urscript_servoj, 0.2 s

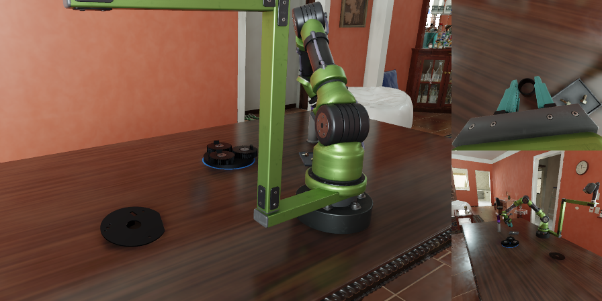R joints 21 42 -21 91 -39 74 -78, 278 -337 825, -48 -28 -83, -50 86 0, 33. Camera -494 604 1175, 80 -51 -33, -54 -84 0
servoj([0.3653, 0.7413, -0.3706, 1.5948, -0.6871, 1.2865, -1.3663])
rq_move(165)

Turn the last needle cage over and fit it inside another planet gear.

servoj([0.4779, 0.6390, -0.2518, 1.6314, -0.4882, 1.1777, -1.4384])
rq_move(255)
